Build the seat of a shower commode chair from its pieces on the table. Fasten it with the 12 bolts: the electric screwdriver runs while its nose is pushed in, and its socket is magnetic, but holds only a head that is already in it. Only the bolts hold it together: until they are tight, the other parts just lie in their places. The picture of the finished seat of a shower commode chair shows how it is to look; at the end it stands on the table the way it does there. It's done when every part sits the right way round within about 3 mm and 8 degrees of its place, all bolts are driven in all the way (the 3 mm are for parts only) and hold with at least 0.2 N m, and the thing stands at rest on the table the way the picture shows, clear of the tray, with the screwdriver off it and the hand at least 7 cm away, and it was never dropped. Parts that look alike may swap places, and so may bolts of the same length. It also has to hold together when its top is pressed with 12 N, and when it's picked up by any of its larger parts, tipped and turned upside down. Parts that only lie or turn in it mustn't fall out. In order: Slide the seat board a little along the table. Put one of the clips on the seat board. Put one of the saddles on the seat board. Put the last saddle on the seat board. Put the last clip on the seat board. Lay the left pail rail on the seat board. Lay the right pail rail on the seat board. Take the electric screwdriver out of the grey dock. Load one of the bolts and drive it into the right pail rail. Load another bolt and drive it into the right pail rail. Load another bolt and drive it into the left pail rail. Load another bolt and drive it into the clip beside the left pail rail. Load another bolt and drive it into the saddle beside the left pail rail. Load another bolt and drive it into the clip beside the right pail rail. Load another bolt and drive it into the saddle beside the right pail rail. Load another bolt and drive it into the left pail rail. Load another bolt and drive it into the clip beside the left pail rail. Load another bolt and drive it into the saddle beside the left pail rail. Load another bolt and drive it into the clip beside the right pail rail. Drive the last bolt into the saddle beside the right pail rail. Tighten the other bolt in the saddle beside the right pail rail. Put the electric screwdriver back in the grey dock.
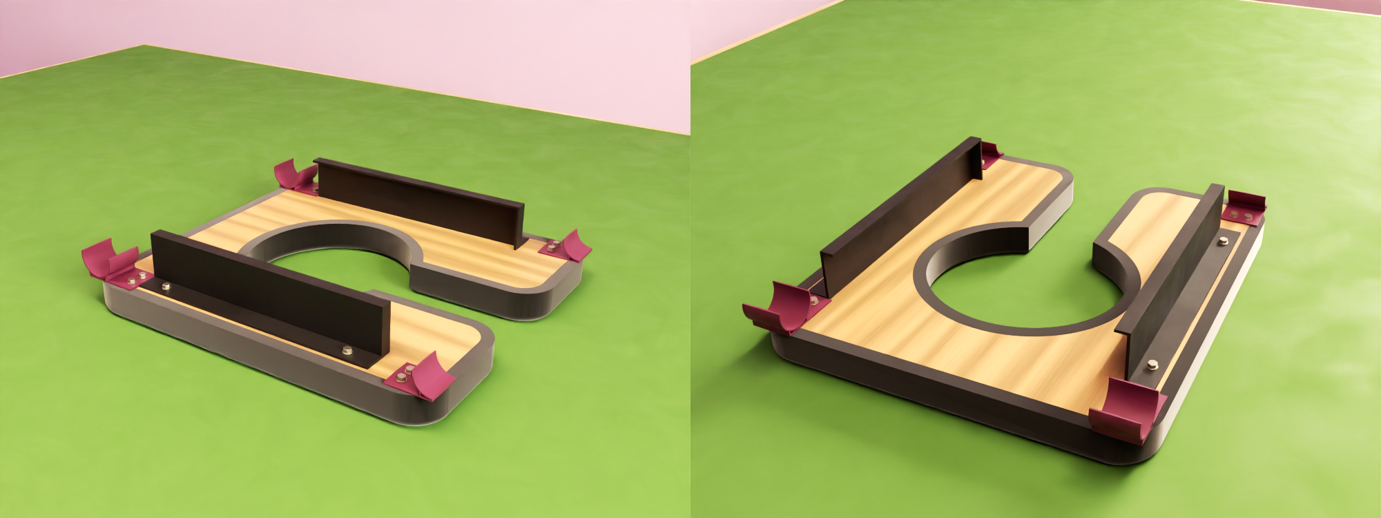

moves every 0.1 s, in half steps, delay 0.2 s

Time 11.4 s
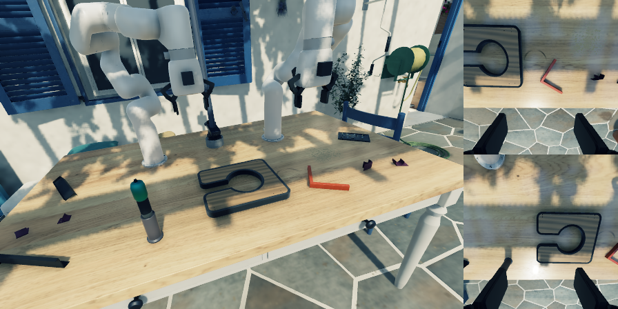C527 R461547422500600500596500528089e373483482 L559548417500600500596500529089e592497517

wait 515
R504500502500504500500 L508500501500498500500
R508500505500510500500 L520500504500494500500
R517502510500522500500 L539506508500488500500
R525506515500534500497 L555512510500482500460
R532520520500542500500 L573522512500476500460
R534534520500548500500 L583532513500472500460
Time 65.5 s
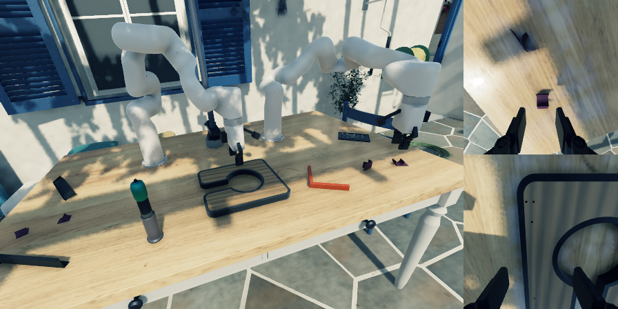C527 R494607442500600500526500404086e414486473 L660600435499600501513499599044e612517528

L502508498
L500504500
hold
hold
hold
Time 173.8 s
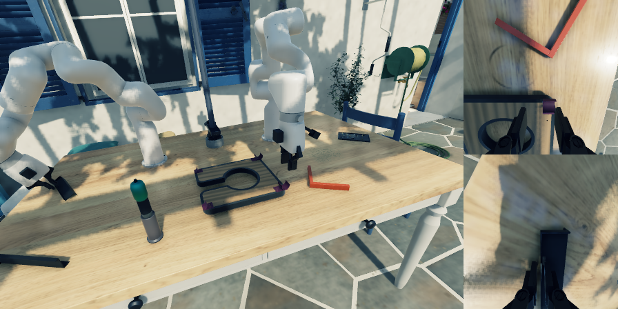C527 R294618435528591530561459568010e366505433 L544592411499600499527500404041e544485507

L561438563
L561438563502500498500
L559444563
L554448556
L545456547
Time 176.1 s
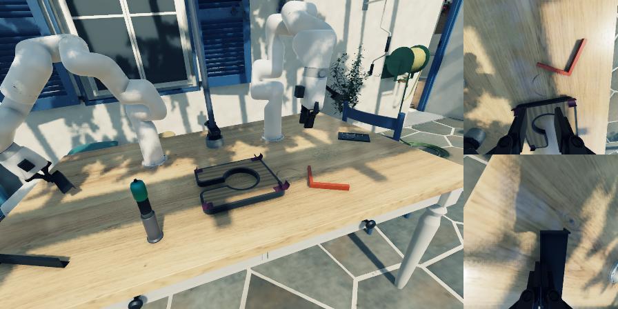C527 R299605433525592530558462572001e376495442 L559568432487599501495501400032e559482533

R576458466489474505500 L438504475489558527500
R589474464487472505500 L438506475485556528500
R595488460485470504500 L440504475483554528500
R597490456483468506500 L440504475481554530500
R595490456485468506500 L440504475479552530500
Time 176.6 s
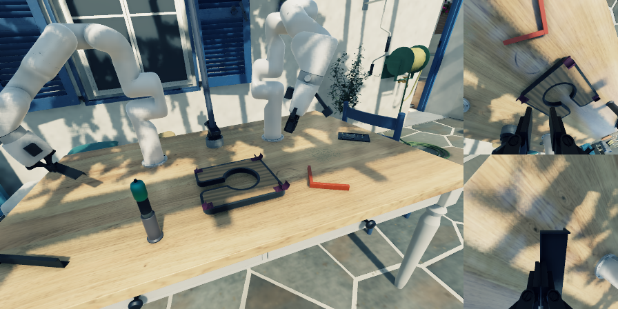C527 R320593424513597523540474588001e379482477 L541570424463593506442482421025e555482523

R593488456485470504500 L442506475477550530500
R597490460484470502500 L440506475475550529500
R599490463482470500500 L440504475471548529500
R602490465482468500500 L440502475468548531500
R600488467484468500500 L440502475468546533500
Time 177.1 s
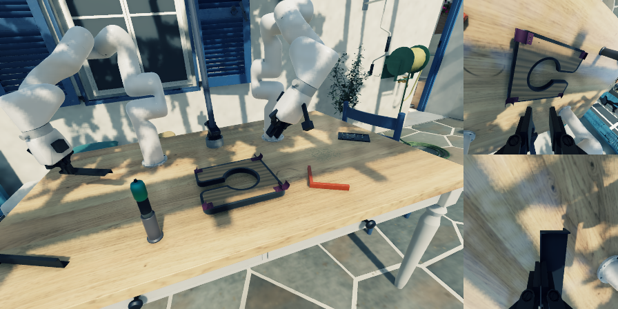C527 R347590413503599510514490599001e373486500 L524571417443582509422450463025e547483511

R600488469484470498500 L446502478469538529500
R602488467482468498500 L452502481471532525500
R602490469482468498500e476512513 L468500484478524520500
R602490473484470496500 L479500492487516513500
R603488475485470494500 L491500495493506507500
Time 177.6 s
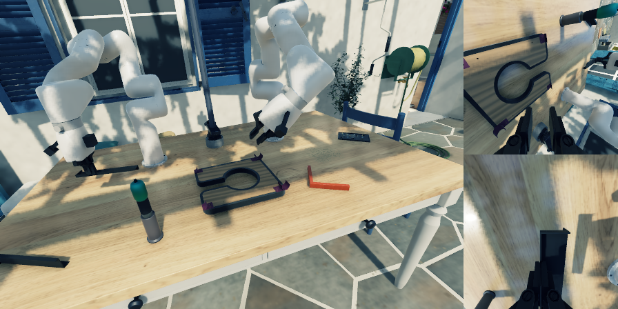C527 R371587405502600496486504599001e369489507 L512571412429570511430429503025e541487502

R605488475483468492500 L496500498498502504500
R605490475483466492500
R605492477483468492500
R603490479485468490500e486496466
R605490481485468490500
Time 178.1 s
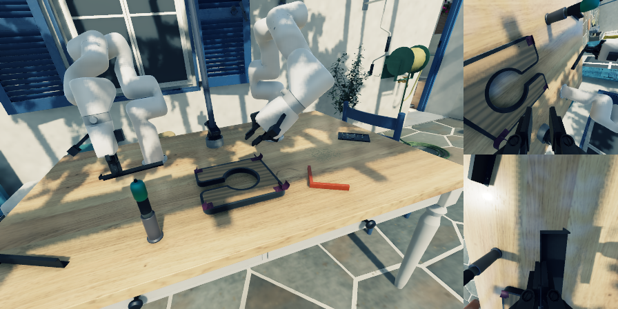C527 R402584398511598482456521588001e366489503 L509571411426567511434426510025e541487501

R606490484485468488500
R608488490487470487500
R606488490487470487500e502492450
R606490490487468487500
R606492490487468487500
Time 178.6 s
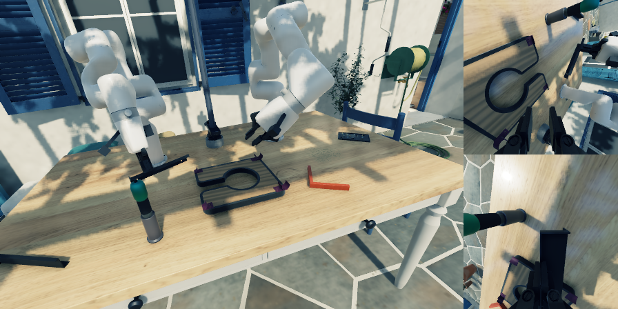C527 R428582394525594476438534571001e365487492 L509571411426567511434426510025e541487501

R604490491487470487500
R607490496490468485500
R603488493492470485500
R605488496492470483500e529498435
R605488498492470483500
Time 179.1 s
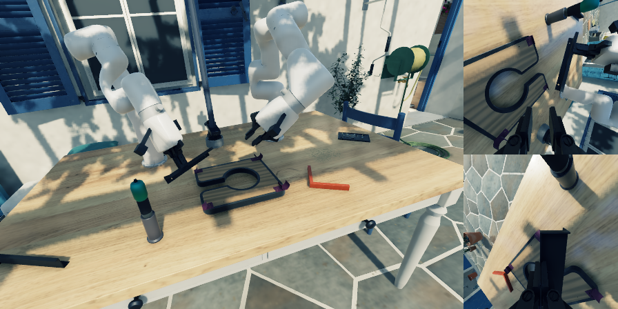C527 R460579393545587478425550543001e372484476 L509571411427567511434426510025e541487501

R603490497492470483500e534506433
R603488497490472483500
R589492496492476485500
R579494499493480487500
R557496498495486491500
